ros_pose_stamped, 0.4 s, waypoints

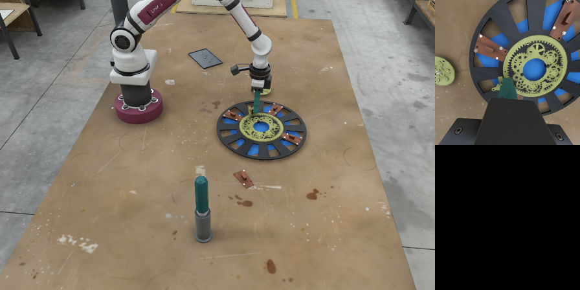R 425 2 796, 0 -1 -100, -11 -99 1, 0. Camera 385 -996 1563, -7 72 -69, 100 10 0
pose: {position: {x: 0.4250, y: 0.0017, z: 0.7956}, orientation: {x: 0.999, y: -0.053, z: 0.002, w: 0.004}}
gripper: {position: 0.0000}

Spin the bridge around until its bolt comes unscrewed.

pose: {position: {x: 0.4181, y: 0.0101, z: 0.7955}, orientation: {x: 0.999, y: -0.053, z: 0.001, w: 0.003}}
gripper: {position: 0.0004}
